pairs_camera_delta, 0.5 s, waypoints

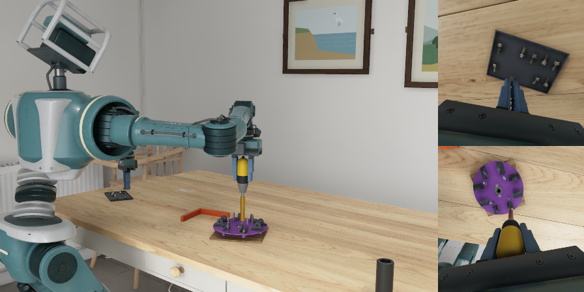R 75 98 1630, 0 99 15, 94 5 -32, 36. L -396 175 2243, 3 100 6, -44 -4 90, 4. Base. Camera 543, 0 -99 -14

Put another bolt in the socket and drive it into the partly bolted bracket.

R: position x=-60 y=-34 z=+57 grip=-36 | L: position x=+67 y=+13 z=-95 rotation rx=-23.8 ry=-27.0 rz=-6.3 grip=-3 | base forward=+0 left=+0 turn_left=+0.0
